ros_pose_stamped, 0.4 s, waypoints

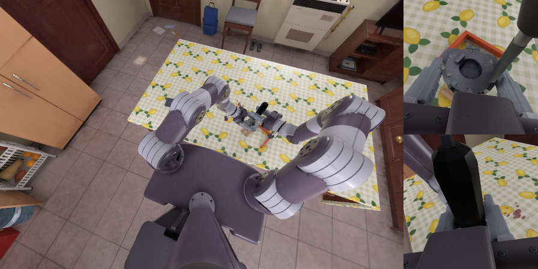R 461 -119 269, 47 84 -25, 87 -49 -2, 38. L 475 -140 118, 2 -87 -50, -100 -2 0, 80. Base. Camera -3 18 898, 35 13 -93, 35 -94 0
right_pose: {position: {x: 0.4608, y: -0.1193, z: 0.2686}, orientation: {x: -0.688, y: -0.392, z: -0.523, w: 0.315}}
right_gripper: {position: 0.0384}
left_pose: {position: {x: 0.4746, y: -0.1402, z: 0.1184}, orientation: {x: 0.616, y: -0.607, z: 0.359, w: 0.351}}
left_gripper: {position: 0.0798}
base: {forward: 0.0000, left: 0.0000, turn_left: 0.000}

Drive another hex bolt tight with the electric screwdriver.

right_pose: {position: {x: 0.4608, y: -0.1195, z: 0.2691}, orientation: {x: -0.688, y: -0.392, z: -0.523, w: 0.315}}
right_gripper: {position: 0.0285}
left_pose: {position: {x: 0.4745, y: -0.1404, z: 0.1183}, orientation: {x: 0.616, y: -0.606, z: 0.361, w: 0.350}}
left_gripper: {position: 0.0719}
